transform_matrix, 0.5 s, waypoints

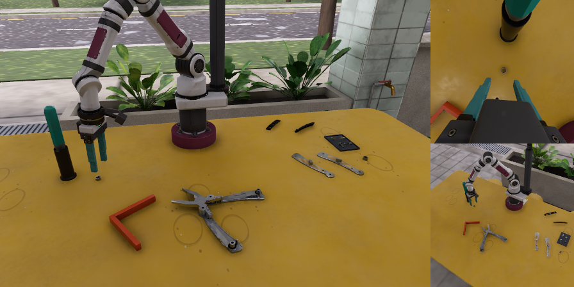R 226 -307 67, -3 -6 -100, -95 30 1, 50. Camera 1041 -95 548, -87 15 -48, 17 99 0
matrix: -0.303 -0.953 -0.031 0.226 -0.950 0.304 -0.063 -0.307 0.070 0.010 -0.998 0.067; gripper: 0.050

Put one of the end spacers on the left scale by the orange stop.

matrix: -0.453 -0.891 -0.035 0.218 -0.887 0.454 -0.079 -0.328 0.086 -0.004 -0.996 0.039
